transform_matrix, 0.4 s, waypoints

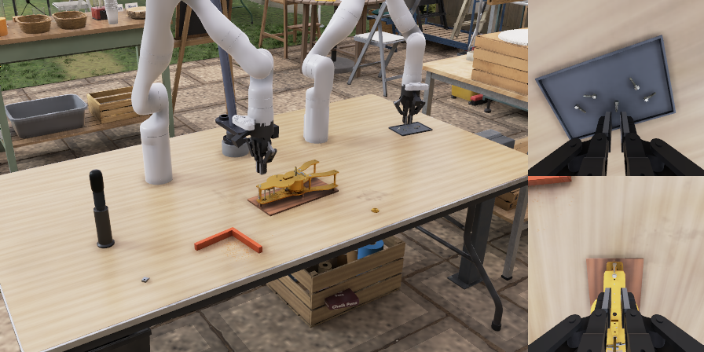R 413 -136 141, 0 0 -100, -100 -6 0, 11. L 156 717 41, 0 -1 -100, -42 -91 1, 10. Camera 1775 -952 876, -77 47 -44, 52 85 -1
right matrix: 0.064 -0.998 0.005 0.413 -0.998 -0.064 -0.002 -0.136 0.003 -0.005 -1.000 0.141; gripper: 0.011
left matrix: 0.905 -0.425 0.000 0.156 -0.425 -0.905 -0.009 0.717 0.004 0.008 -1.000 0.041; gripper: 0.010

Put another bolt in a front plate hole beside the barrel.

right matrix: 0.063 -0.998 0.000 0.414 -0.998 -0.063 -0.002 -0.135 0.002 0.000 -1.000 0.144
left matrix: 0.905 -0.426 -0.001 0.157 -0.426 -0.905 -0.006 0.717 0.001 0.006 -1.000 0.028
